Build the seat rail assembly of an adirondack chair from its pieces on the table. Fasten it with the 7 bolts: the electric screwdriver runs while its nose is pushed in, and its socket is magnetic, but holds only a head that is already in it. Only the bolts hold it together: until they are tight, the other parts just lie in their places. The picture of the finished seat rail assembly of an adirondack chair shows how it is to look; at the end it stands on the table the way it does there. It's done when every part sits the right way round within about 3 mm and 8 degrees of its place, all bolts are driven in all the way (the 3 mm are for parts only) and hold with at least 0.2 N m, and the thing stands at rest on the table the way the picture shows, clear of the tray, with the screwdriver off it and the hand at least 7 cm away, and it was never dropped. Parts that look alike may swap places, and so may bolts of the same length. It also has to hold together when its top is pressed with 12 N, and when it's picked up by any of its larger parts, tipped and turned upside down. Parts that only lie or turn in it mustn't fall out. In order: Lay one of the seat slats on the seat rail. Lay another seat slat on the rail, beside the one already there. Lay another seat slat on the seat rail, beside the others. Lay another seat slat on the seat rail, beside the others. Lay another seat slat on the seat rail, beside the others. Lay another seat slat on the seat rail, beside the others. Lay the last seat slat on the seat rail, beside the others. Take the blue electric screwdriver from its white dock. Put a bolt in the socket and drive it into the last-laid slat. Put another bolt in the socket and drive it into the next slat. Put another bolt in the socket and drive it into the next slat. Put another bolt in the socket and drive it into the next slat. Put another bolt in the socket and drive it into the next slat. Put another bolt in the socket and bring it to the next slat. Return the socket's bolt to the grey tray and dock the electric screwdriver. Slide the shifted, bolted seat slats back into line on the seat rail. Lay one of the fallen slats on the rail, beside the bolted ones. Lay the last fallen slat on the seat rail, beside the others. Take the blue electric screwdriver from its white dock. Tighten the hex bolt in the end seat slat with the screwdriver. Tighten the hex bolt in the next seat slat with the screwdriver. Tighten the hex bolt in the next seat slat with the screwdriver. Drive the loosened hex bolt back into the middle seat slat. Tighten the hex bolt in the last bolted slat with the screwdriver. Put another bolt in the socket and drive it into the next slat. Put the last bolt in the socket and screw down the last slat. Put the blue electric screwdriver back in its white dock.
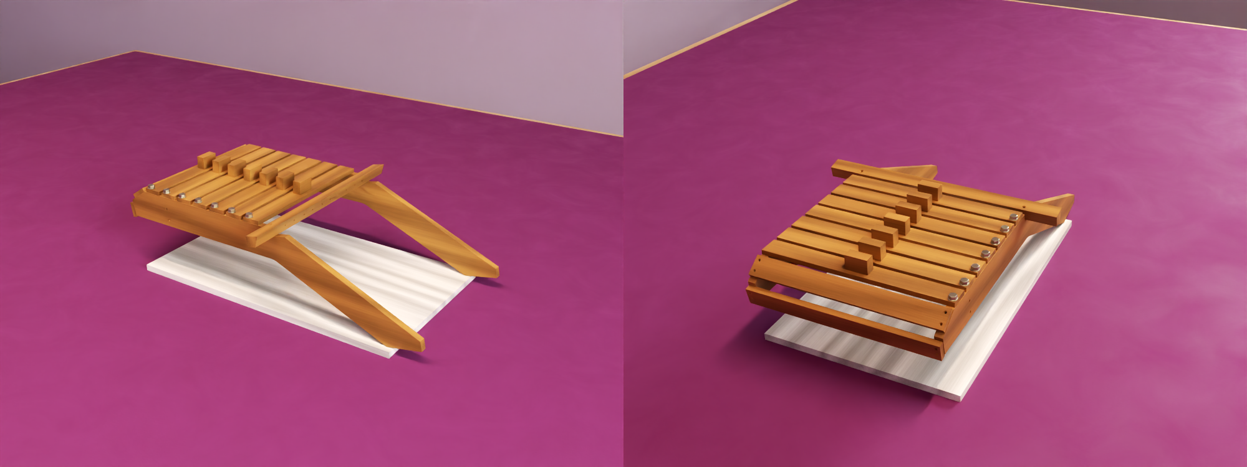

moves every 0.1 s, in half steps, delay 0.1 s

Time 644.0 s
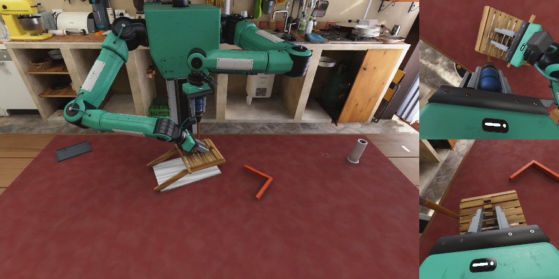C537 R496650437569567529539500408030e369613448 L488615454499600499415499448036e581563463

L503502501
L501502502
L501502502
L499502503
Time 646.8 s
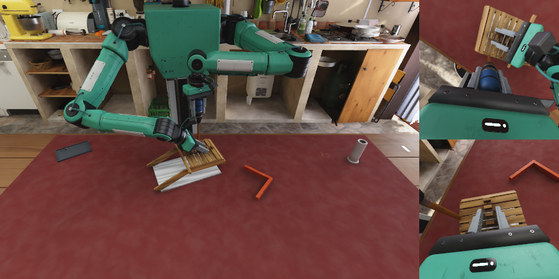C537 R496650437569566529539500408030e369613448 L488616454499600499415499448036e581563463

hold
hold
hold
hold
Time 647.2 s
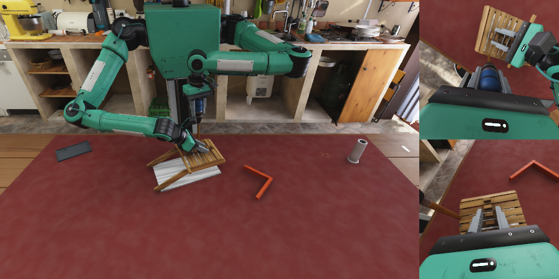C537 R496650437569566529539500408030e369613448 L488616454499600499415499448036e581563463

hold
hold
hold
hold
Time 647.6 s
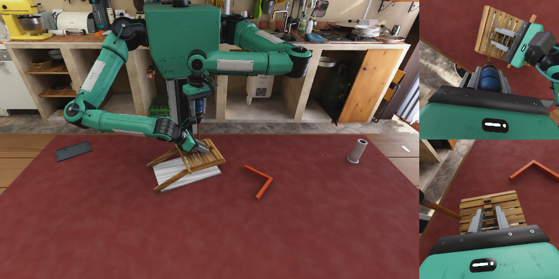C537 R496650437569566529539500408030e369613448 L488616454499600499415499448036e581563463

hold
hold
hold
hold
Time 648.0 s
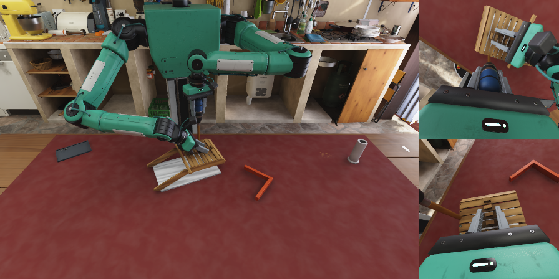C537 R496650437569566529539500408030e369613448 L488616454499600499415499448036e581563463

hold
hold
hold
hold
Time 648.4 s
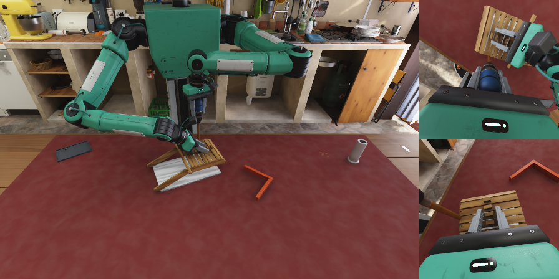C537 R496650437569566529539500408030e369613448 L488616454499600499415499448036e581563463

hold
hold
hold
hold
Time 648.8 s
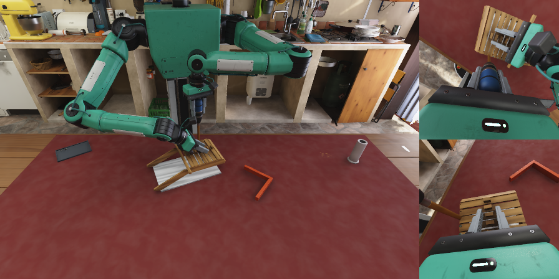C537 R496650437569566529539500408030e369613448 L488616454499600499415499448036e581563463

hold
hold
hold
hold
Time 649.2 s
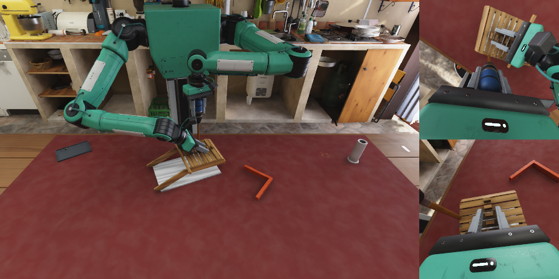C537 R496650437569566529539500408030e369613448 L488616454499600499415499448036e581563463

hold
hold
hold
hold
